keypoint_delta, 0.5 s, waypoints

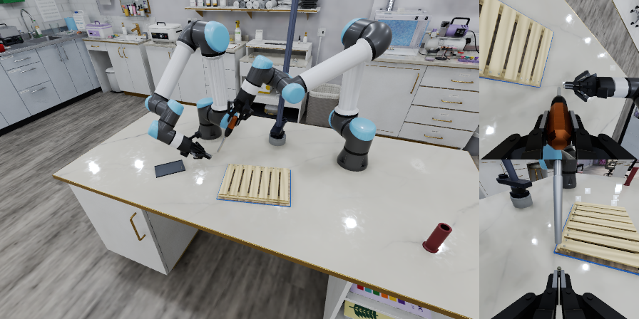R -183 721 997, 78 62 9, 12 0 -99, 2. L -39 537 1018, -46 89 -8, -88 -47 -10, 29. Camera 805, -2 60 80, 100 3 0

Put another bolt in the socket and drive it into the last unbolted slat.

R500500500501500496499500505 L487509503507501502472486498
